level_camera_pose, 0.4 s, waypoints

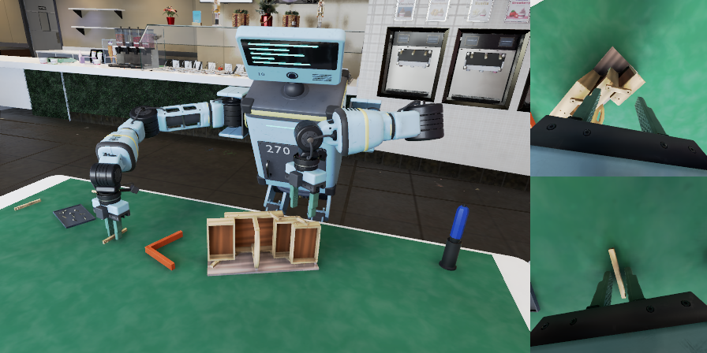R -466 614 974, 0 100 0, 89 0 -46, 23. L 120 444 868, 1 100 0, 62 -1 -78, 61. Base. Camera 1386, 1 38 93, 100 -3 0
R383654493500600500589500454023 L530611467501600500562499422061 B500500500

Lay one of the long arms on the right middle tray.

R383654493500600500589500455017
